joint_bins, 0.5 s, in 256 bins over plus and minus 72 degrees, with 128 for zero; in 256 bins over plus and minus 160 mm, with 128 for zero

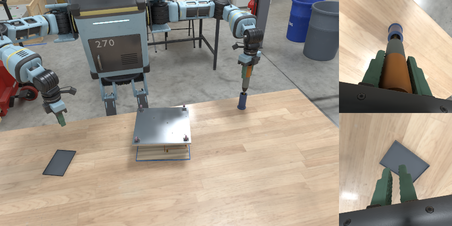R joints 122 44 -125 100 -81 66 -71, 482 -268 192, 0 0 -100, 86 51 0, 12. L joints 111 95 -103 91 -90 83 -159, 333 638 209, -1 -1 -100, -43 90 0, 34. Torso joints 484. Base. Camera 1445 56 927, -77 12 -62, 18 98 -4

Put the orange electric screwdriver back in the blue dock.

128 128 128 128 128 128 128 29 123 127 124 127 129 119 128 2 128 128 128 128
